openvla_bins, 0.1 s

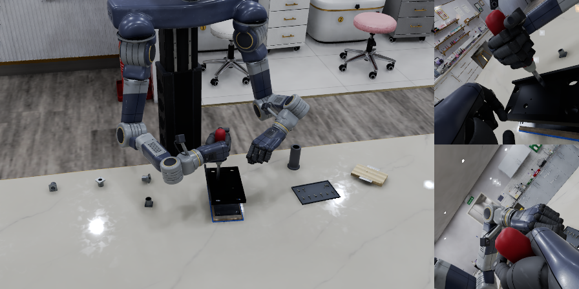R 25 -42 1665, 29 -61 74, 95 12 -28, 0, tips 35 62 103, 19 35 71, 6 36 68, -9 32 63, -22 31 60. L 130 67 1669, -23 90 38, 68 -13 72, 6, tips 18 -32 106, 18 -62 108, 7 -44 74, -10 -40 66, -21 -39 60. Base. Camera 1149, 2 -82 -57

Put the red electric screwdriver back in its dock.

128 126 127 128 128 128 0 128 128 128 128 128 128 128 128 128 128 128 128 128 128 128 128 128 128 128 128 128 16 128 128 128 128 128 128 128 128 128 128 128 128 128 128 128 128 128 128
